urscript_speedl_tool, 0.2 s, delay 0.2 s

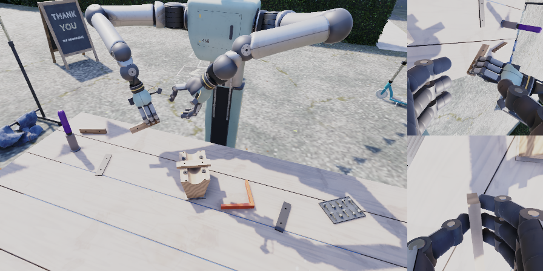R -217 623 914, 33 93 -12, 24 -21 -95, 6, tips 0 -12 144, 23 11 146, 0 11 146, -23 11 146. L -76 455 768, -65 73 22, -70 -68 19, 53, tips 0 36 145, 23 -35 147, 0 -35 147, -23 -35 147. Base. Camera 807, 2 61 79, 100 -3 0

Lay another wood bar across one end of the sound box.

speedl(in_tool([0.094, 0.150, -0.067, -0.42, 0.28, -1.06]), a=5) # right
rq_move(255) # right
set_thumb([0.000, 0.000, 0.000]) # right
set_index([0.000, 0.000, 0.000]) # right
set_middle([0.000, 0.000, 0.000]) # right
set_ring([0.000, 0.000, 0.000]) # right
speedl(in_tool([0.003, 0.001, -0.001, 0.00, 0.00, 0.00]), a=5) # left
rq_move(139) # left
set_thumb([0.000, 0.000, 0.000]) # left
set_index([0.000, 0.000, 0.000]) # left
set_middle([0.000, 0.000, 0.000]) # left
set_ring([0.000, 0.000, 0.000]) # left
set_base([0.000, 0.000, 0.00])
